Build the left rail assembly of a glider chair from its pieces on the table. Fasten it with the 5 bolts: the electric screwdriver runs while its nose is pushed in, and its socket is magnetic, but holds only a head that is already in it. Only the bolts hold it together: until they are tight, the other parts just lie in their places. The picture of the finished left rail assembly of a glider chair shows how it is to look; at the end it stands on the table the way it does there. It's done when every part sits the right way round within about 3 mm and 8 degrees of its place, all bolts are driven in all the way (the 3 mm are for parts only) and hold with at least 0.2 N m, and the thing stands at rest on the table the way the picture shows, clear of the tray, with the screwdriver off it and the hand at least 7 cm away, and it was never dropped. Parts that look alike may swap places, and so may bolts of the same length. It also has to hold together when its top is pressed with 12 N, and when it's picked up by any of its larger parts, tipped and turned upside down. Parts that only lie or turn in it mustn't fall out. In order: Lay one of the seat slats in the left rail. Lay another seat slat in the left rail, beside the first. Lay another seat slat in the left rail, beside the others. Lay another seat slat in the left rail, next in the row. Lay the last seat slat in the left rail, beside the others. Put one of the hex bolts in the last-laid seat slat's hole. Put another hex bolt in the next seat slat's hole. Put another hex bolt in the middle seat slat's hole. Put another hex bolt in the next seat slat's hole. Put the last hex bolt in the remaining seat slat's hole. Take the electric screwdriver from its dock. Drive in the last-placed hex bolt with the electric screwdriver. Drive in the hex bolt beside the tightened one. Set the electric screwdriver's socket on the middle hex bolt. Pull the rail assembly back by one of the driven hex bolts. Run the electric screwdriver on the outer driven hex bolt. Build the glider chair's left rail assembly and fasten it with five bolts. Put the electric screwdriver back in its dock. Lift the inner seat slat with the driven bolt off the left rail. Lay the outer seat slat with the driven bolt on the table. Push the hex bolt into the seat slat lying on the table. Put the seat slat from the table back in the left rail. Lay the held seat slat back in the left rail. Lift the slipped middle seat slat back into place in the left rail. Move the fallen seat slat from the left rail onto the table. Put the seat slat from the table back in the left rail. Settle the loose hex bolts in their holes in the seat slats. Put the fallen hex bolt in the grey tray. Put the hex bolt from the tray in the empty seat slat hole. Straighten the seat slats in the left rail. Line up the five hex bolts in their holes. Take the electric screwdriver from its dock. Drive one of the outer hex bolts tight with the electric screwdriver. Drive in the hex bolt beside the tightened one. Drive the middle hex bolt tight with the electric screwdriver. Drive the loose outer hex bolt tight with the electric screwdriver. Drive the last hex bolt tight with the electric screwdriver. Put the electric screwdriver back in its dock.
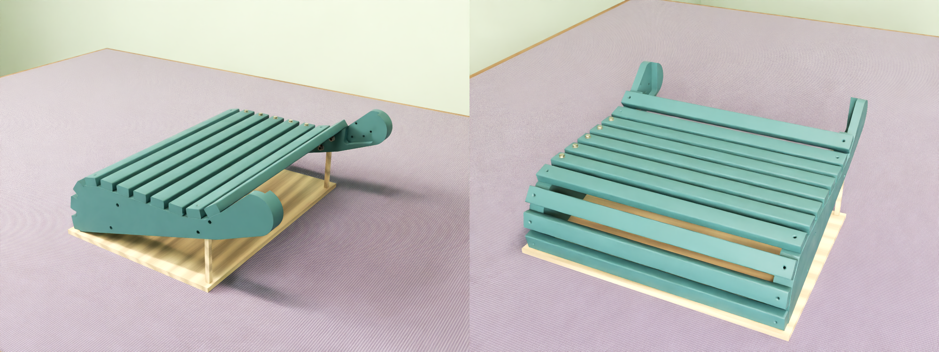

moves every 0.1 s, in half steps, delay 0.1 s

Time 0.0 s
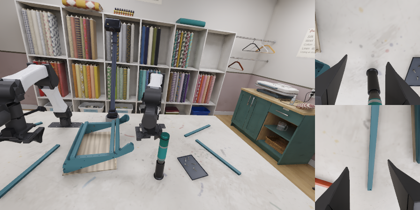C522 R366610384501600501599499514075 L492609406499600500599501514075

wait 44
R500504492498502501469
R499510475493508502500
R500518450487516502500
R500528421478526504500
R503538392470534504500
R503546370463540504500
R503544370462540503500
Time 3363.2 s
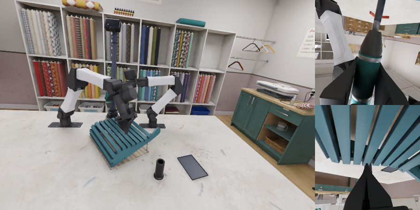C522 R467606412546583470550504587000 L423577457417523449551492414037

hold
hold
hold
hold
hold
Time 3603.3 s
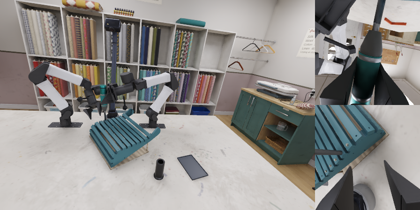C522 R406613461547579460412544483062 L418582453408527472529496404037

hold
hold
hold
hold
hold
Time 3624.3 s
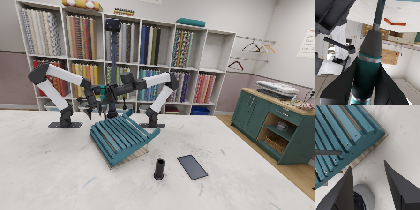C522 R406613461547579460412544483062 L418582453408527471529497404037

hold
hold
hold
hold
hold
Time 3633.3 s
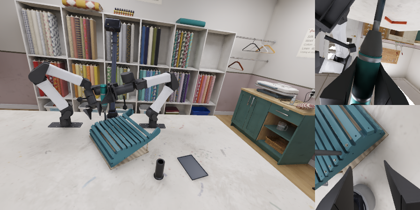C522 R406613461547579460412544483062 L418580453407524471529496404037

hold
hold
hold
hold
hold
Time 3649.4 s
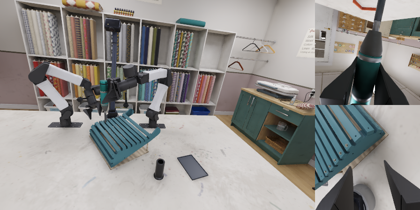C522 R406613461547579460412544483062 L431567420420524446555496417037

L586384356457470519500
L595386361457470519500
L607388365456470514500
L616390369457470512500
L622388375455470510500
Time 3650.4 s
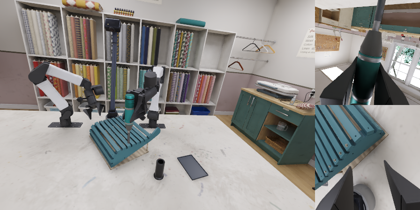C522 R406613461547579460412544483062 L472570382450524417585494447037

L652394424455474497500
L653394433456476495500
L653396441456476493500
L635414452459480492500
L604446464465486492500
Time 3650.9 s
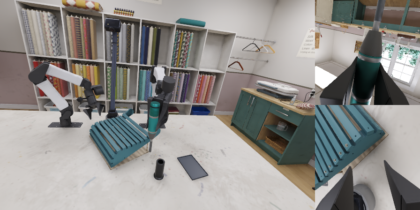C522 R406613461547579460412544483062 L499572374467524409593494465037

L569464472467494490500
L534468477
L512466481
hold
L497446480
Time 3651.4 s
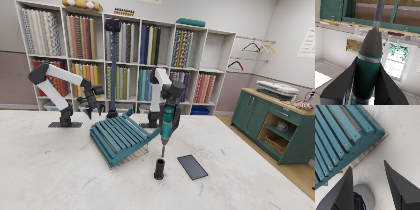C522 R406613461547579460412544483062 L510577372474524406596493472037

hold
L500424479
hold
hold
hold
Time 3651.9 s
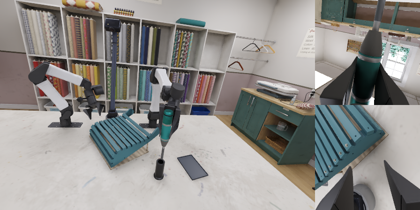C522 R406613461547579460412544483062 L510578372473523406595493471037

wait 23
L499432481
L497436480471504493500
L494442479
L491452481472504496500
L491464481
L493476481
L494488479
L494498477
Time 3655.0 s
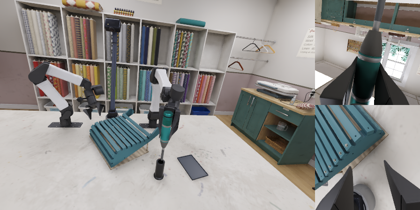C522 R406613461547579460412544483062 L509580372473523407595493471037

L495506476
L497512474
L497508474
L498500472
L498490472466502494500
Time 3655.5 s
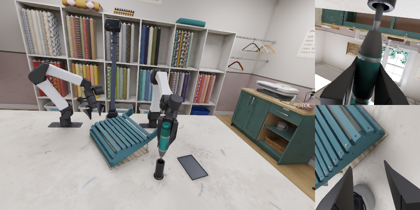C522 R406613461547579460412544483062 L509594372473526407595495470037

L500480473466502494500
L499474477471502493500
L501484482480500496500
L499494489488500499500
L500504494494500500500
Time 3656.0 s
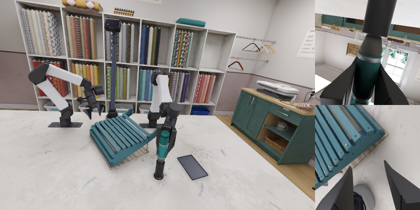C522 R406613461547579460412544483062 L509603372472525407595494470037

L501510498498500499500
L499514502502500501500
L499516502
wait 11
L498514501502500501525
L498516501
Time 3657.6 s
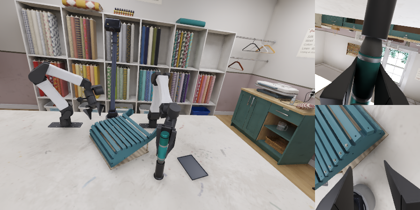C522 R406613461547579460412544483062 L509603372473525407595494470039

L498518501503500503500
hold
L499516504
L500508513504500501500
L504500522
L510496538502500499500
L512490558502502499500
L517484576
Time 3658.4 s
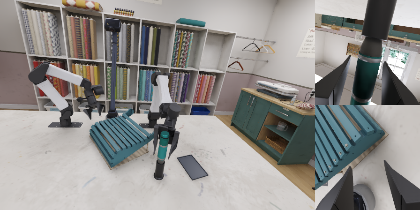C522 R406613461547579460412544483062 L510604373473525407595495471062

L517480582
L513486575
L505496562
L499508546
hold
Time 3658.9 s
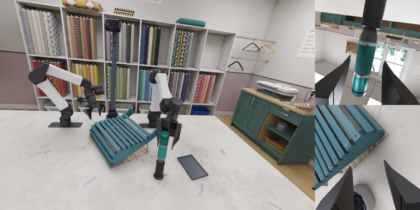C522 R406613461547579460412544483062 L513599383474524406596493472062

hold
hold
hold
hold
hold
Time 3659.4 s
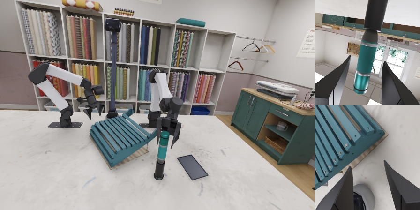C522 R406614461547579460412544483062 L513600385473525407595494471062

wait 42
R507494506506500495500 L502496507
R515478513512502487500 L510474501501500498500
R527454521519502478500 L519452499502500499500
R537424530527502466500 L529430500506500502500
R546392536532502455500 L536408504509500505500
R546368536537500446500 L534402518514498508500
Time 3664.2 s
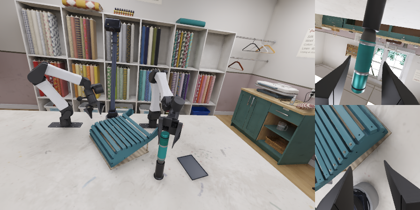C522 R408610462551577463414549485062 L515598385473528408596496471062

R539356530539500445500 L525414535525496516500
R530352526537500444500 L510434551536494521500
R522356519536500448500 L494456557542492527500
R515374513530500455500 L478478554546494528500
R508392507526500462500 L466494551546494528500
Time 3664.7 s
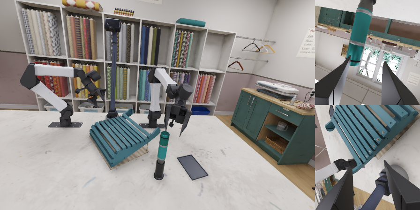C522 R414588466572566477432573497062 L521583387475534409597503475062

R503408503522500467500 L459504546544494528500
R500418500519500470500 L452510544546494528500
R498422501519500472500 L438512546550492529500
R498430501516500473500 L424516553556490531500
R499444502 L412524558561488533500
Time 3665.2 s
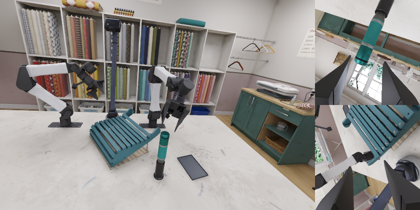C522 R414576466581556483444583505062 L514581393471548417596520478062

L406532564563486533500
L412540566560486530500
L421544564555484527500
L429544563550484521500
L428546560546486520500
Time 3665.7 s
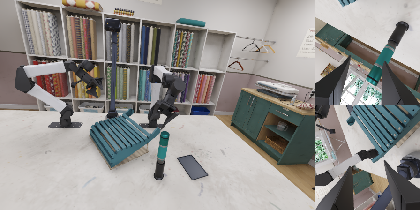C522 R413573466583553484447584507062 L500585401465564431592538489062

L416552567548486520500
L408558571548488522500
L415556571546488520500
L432544559537488517500
L458526542
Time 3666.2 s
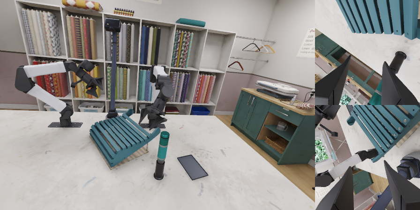C522 R413573466583553484447584507062 L486593409459574446587549501062

hold
hold
hold
L497504512
hold
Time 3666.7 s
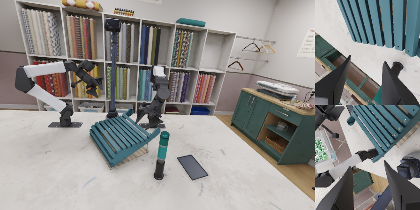C522 R413573466583553484447584507062 L482595412458575449585552508062

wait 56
L499492504500498500500
L503468490492498498500
L504440478484498497500
L504408464474498496500
L504376451461498497500
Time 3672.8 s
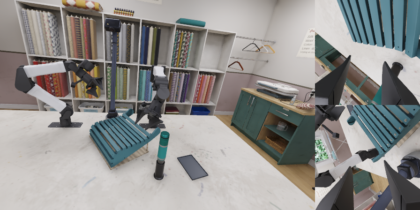C522 R413573466583553485447585507062 L482594412458576449585552508062

L503358447455498497500
L501356454455498497500
L499354462455498497500
L499364468459498498500
L500384479465498498500
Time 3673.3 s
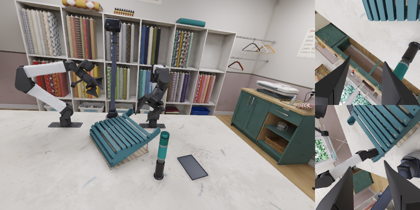C522 R413572466583553485447585507062 L483575404460564435586551497062

L500412487473498498500
L500440494
hold
hold
hold
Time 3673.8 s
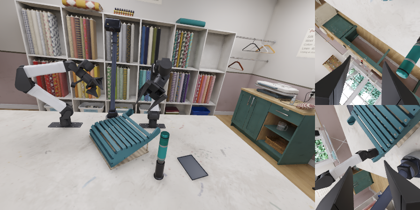C522 R413572466583553485447585507062 L483563401460555427586550491062

hold
hold
hold
hold
hold
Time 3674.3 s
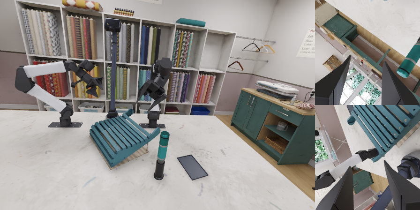C522 R413572466583553485447585507062 L483563401460555427586550491062

hold
hold
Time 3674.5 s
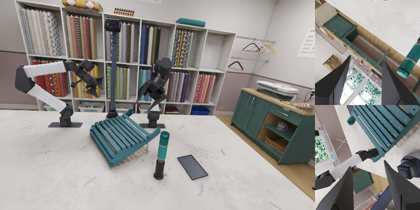C522 R413572466583553485447585507062 L483563401460555427586550491062

hold
hold
hold
hold
hold
hold
hold
hold
hold
hold
hold
hold
hold
hold
hold
R502480501
done
